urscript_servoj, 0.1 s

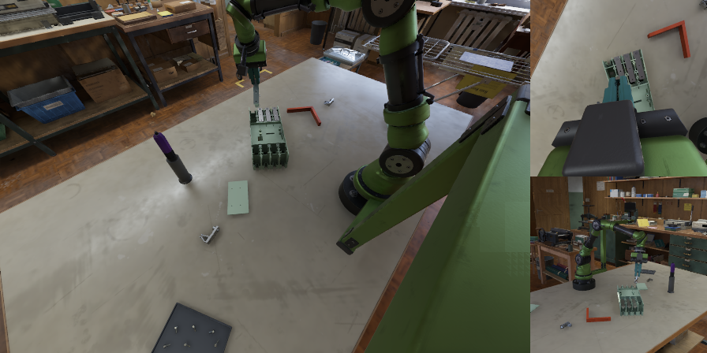R joints -5 29 8 76 -52 82 43, 517 12 224, 21 -35 -91, -72 -69 10, 7. Camera 31 449 536, 41 -41 -81, -71 -71 0
servoj([-0.0931, 0.5021, 0.1397, 1.3293, -0.9134, 1.4379, 0.7422])
rq_move(236)

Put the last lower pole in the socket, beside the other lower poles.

servoj([0.0005, 0.6113, 0.1778, 1.1975, -0.8017, 1.4850, 0.5645])
rq_move(255)
